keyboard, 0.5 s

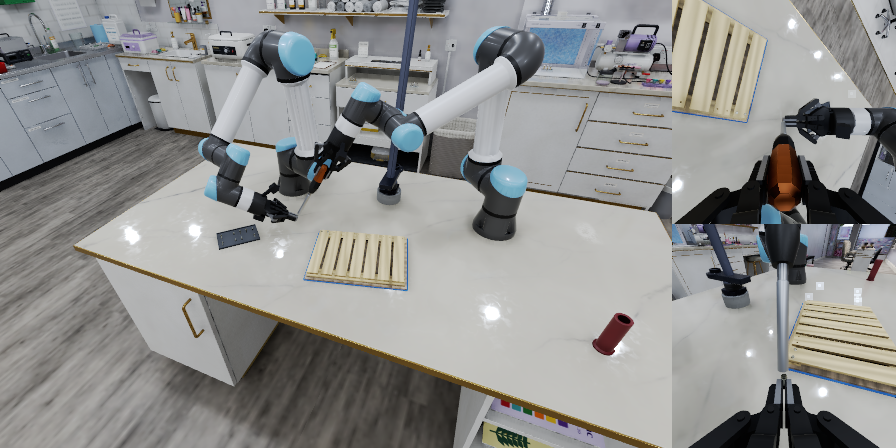R -180 715 1002, 85 51 10, 12 0 -99, 2. L -56 544 1018, -50 86 -7, -85 -51 -10, 29. Camera 805, -2 60 80, 100 3 0

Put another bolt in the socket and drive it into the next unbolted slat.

R> d3 r4 w2 l1 x2 L> x19
